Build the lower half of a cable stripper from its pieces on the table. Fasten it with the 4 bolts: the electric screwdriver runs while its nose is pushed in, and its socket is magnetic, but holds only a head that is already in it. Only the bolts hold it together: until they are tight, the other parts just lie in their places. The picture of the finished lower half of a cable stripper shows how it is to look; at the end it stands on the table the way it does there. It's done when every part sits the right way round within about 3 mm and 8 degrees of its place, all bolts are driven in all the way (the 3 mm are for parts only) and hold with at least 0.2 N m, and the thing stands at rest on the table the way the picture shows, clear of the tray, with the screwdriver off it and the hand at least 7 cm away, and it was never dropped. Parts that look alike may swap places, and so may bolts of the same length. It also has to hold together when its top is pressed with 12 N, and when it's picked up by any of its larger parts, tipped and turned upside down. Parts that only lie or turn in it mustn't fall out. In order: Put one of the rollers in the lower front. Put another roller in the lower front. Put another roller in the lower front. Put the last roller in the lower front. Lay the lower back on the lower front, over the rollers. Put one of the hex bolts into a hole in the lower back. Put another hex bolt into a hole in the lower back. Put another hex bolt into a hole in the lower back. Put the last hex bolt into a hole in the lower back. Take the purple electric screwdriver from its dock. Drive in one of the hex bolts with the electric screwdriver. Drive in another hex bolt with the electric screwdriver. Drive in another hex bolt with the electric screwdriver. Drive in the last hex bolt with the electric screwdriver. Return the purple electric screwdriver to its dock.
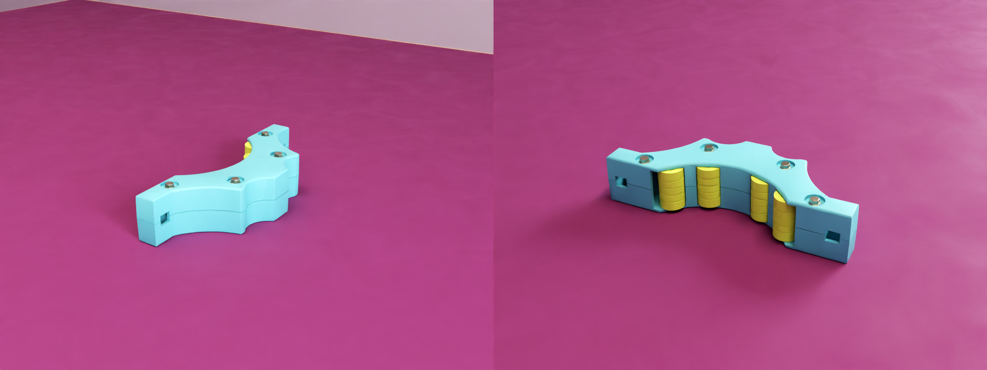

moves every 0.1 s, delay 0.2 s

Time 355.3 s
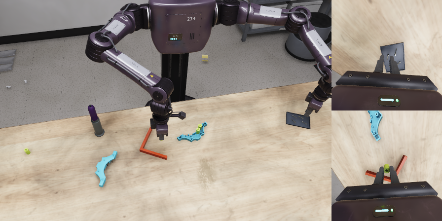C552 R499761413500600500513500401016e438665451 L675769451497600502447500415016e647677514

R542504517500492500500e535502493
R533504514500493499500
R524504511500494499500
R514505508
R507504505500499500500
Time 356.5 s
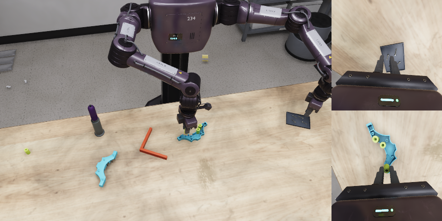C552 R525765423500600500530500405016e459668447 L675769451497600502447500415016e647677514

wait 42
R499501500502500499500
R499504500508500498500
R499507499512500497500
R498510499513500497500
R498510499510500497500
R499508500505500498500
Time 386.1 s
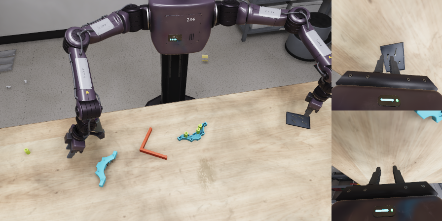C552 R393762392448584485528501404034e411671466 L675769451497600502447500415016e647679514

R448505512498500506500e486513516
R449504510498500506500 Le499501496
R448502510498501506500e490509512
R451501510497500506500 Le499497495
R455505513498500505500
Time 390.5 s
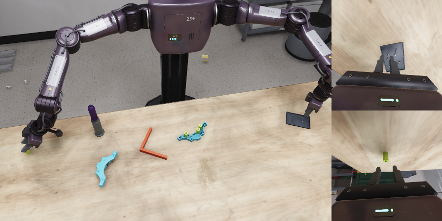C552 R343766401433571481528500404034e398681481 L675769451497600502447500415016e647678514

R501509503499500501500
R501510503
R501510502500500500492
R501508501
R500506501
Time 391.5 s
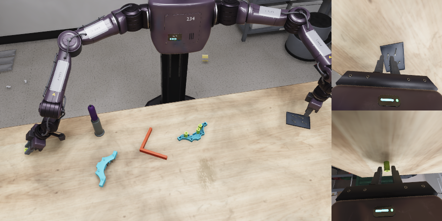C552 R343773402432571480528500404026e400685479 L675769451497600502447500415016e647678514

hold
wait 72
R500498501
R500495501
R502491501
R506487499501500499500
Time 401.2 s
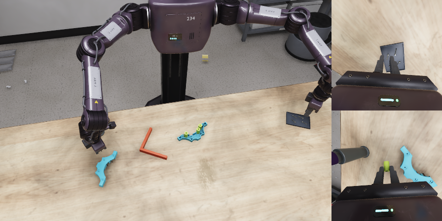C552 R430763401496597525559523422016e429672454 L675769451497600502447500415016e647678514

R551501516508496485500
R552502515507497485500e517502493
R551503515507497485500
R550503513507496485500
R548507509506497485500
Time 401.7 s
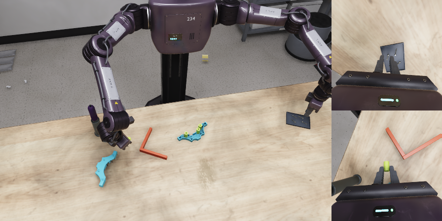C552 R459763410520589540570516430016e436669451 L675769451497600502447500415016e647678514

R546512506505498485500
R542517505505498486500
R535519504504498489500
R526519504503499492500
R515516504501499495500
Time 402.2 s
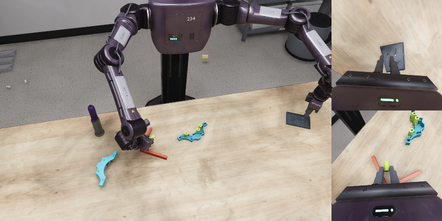C552 R486769414539576552576504436016e447679447 L675769451497600502447500415016e647678514

R506512503
R501507502
R499504502
hold
R498502502500500500500
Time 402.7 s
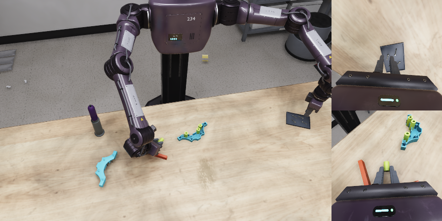C552 R494776415544571555578500437016e454686447 L675769451497600502447500415016e647678514

hold
hold
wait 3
R499502502500500501514
R499502502500500501513
hold
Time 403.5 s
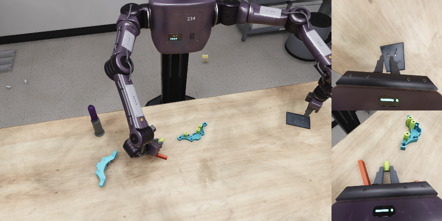C552 R494776415545570555578500437016e454687447 L675769451497600502447500415016e647678514

R499502502499500500500
hold
hold
hold
hold
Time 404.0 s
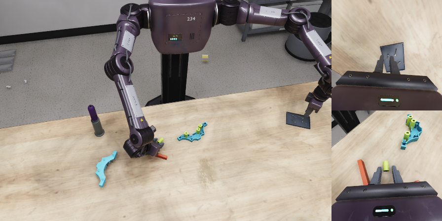C552 R494777415545570555578500437029e454687447 L675769451497600502447500415016e647678514

hold
hold
hold
hold
hold
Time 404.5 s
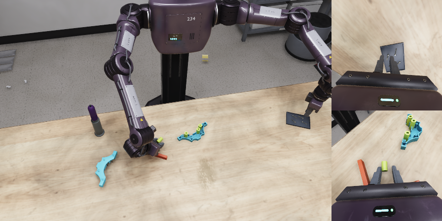C552 R494777415545571555578500437029e454687447 L675769451497600502447500415016e647678514

hold
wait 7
R499499502
hold
hold
hold
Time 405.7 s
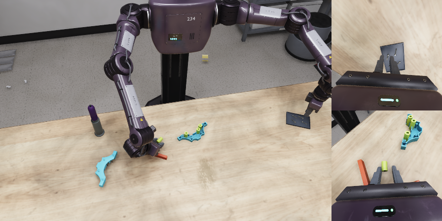C552 R494777415545571555578500437029e454687447 L675769451497600502447500415016e647678514

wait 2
R499499502
R499495502
R499492502499500501500
R499489502496500503500
R499488503493500506504
R498489504487500511500e467483507
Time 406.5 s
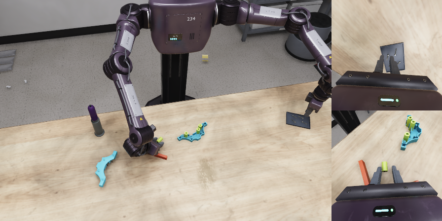C552 R494775415544571554578500437029e453685447 L675769451497600502447500415016e647678514

R499491504482500515500 Le499501495
R500494503477500519500
R501498501474500521500
R502498500474500521500
R501499501474500521500
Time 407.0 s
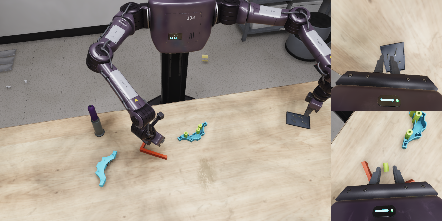C552 R493771416525592531578501437033e435677451 L675769451497600502448500415016e647678514

R500499503474500522500e524485493
R500497504474500522500
R501496504474500522500e553486489
R502497503474500521500e571482492
R501497503477500519500e578485498
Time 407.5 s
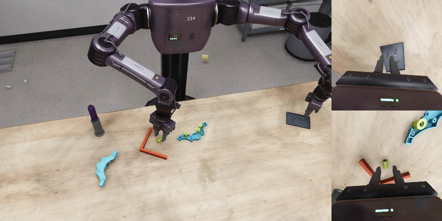C552 R495770417486597483577500437033e442669449 L675769451497600502447500415016e647679514

R501496503481500516500e572492505
R500496502486500512500e556497508 Le499498495
R499497501491500507500e539499508
R499499501496500503500
hold
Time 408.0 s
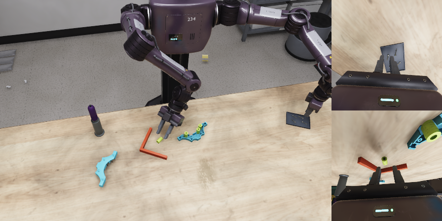C552 R496769418458574448578500437033e478662450 L675770451497600502447500415016e647679514

hold
hold
hold
hold
hold
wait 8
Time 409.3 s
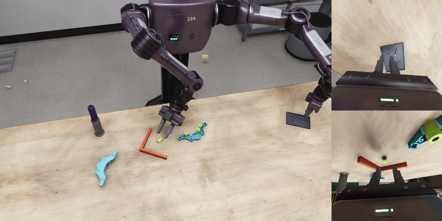C552 R496769418456571445578500437033e482662451 L675769451497600502447500415016e647678514

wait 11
R498502502
R498505503
R498508503
R498510503
R498512502
R498512501499500500492
R498509501
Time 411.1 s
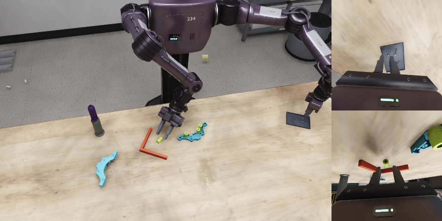C552 R495772419456571445578500437033e483664450 L675769451497600502447500415016e647678514

R498506501500500500500
R499503501
R499501501
hold
R499499501500500500474
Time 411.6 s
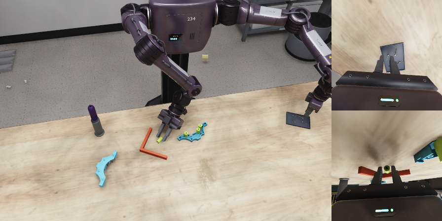C552 R495777419455571445578500437025e484668450 L675769451497600502447500415016e647678514

hold
hold
hold
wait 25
R499495501
R499490501500500499500
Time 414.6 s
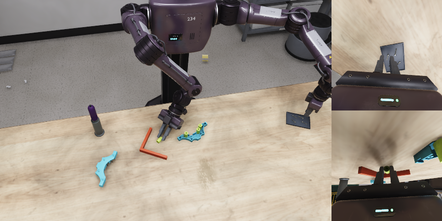C552 R495777419455571445578500437016e484668450 L675769451497600502447500415016e647678514

R501485501501501496500
R504481502502502492500e485480501
R510478502503504486500
R516479503504506479500
R520482503507508473500
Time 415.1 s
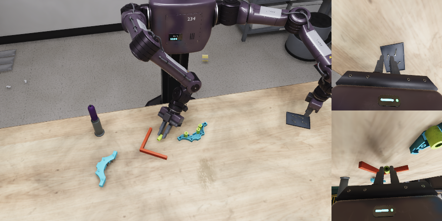C552 R496771420459574447577496436016e480662450 L675769451497600502447500415016e647678514

R524485503509509469500
R525488502511510468500e440499505
R524491503512511468500
R525493504514512468500
R525495504516512468500e454522508
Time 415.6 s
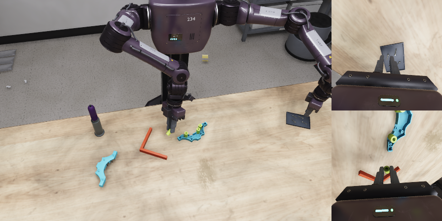C552 R508762421494593463557473423016e452654451 L675769451497600502447500415016e647679514

R526498504517512469500
R526500503518511470500
R525504502519510472500
R522506502519509475500
R517508503517507479500
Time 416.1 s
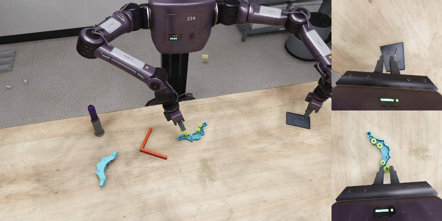C552 R522759423542590487521476405016e428666455 L675769451497600502447500415016e647678514

R512509503513505484500
R507508502508503491500
R503507501504502496500e503507498
R500504501501501498500 Le499502496
R499502502e502502499
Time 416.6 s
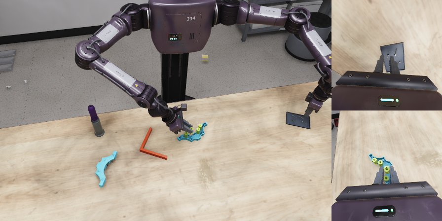C552 R531763423569572503506499400016e423681457 L675769451497600502447500415016e647678514

Le498496495
Re502504499
Le499503497
R500498500500500500500e503498498
R499501502
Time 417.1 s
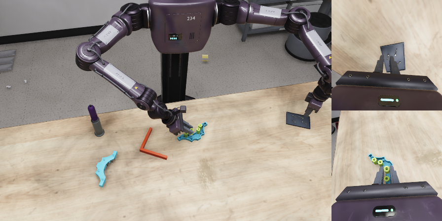C552 R531765423570571503505500400016e423682457 L675769451497600502447500415016e647678514

hold
hold
hold
hold
hold
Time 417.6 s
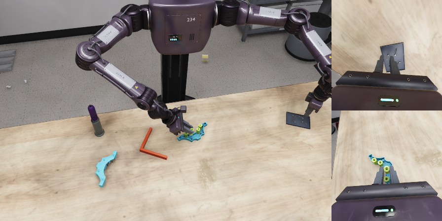C552 R531765423570571503505500400016e423681457 L675769451497600502447500415016e647679514

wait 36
R500501500503500500500
R500503499509500502500
R501507499513500503500
R502510499514500503500
R501510500511500502500
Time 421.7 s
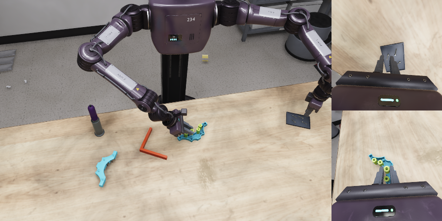C552 R532766423569572510505509401016e425682456 L675769451497600502447500415016e647679514

R499507501
R498505501
R498504501
R499504501
R499503501
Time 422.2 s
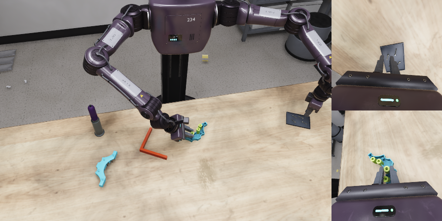C552 R532770422567572519504522402016e431684453 L675769451497600502447500415016e647679514

hold
R499500502
R498500504
R498500504
R498500503499500500500
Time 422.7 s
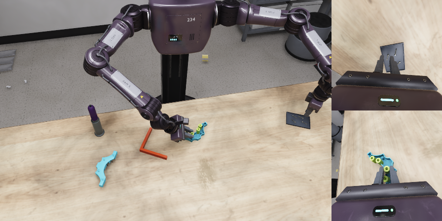C552 R532772423567572519504521402016e431685453 L675769451497600502447500415016e647679514

R499499504498500500500
R499499504494500499500
R499500503490500497500
R499501502488500497500e492500505
R499501501489500497500
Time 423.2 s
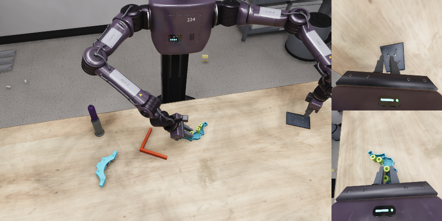C552 R532772424568572514504515401016e429685454 L675769451497600502447500415016e647679514

R499501501493500498500
hold
R499499500499500500500
hold
hold
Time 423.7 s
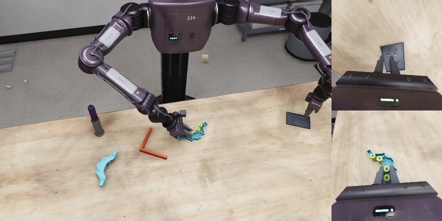C552 R532773425570571505505502400016e425686456 L675769451497600502447500415016e647678514

hold
hold
hold
hold
hold
R499500500500500500515
R499500500500500500508
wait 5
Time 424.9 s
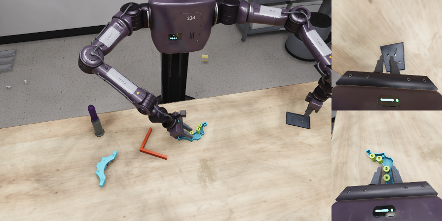C552 R532773424570571504505501400028e425686456 L675769451497600502447500415016e647678514

hold
hold
R499499501
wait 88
R499498501
R499495501
R498491500500501500500
R493486498503503502500
R485483494506506504532
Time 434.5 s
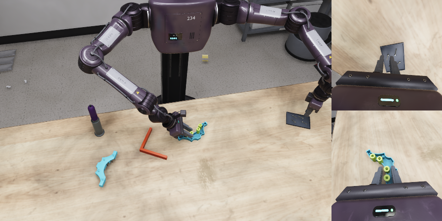C552 R532772424570571504505501400024e425685456 L675769451497600502447500415016e647678514

R475482490509510506500
R466483487512514508500
R456485483514517510500e490483507
R449488481515520511500 Le499503496
R447489481514522512500e492486507
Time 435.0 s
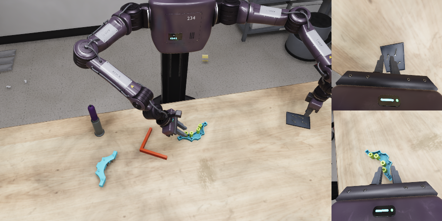C552 R521764420564577504488514402024e420680459 L675769451497600502447500415016e647678514

R448490481513522512500
R448496481513523512500
R449496478512524512500
R449499479512524512500e507492496
R449499479510525512500 Le499498495
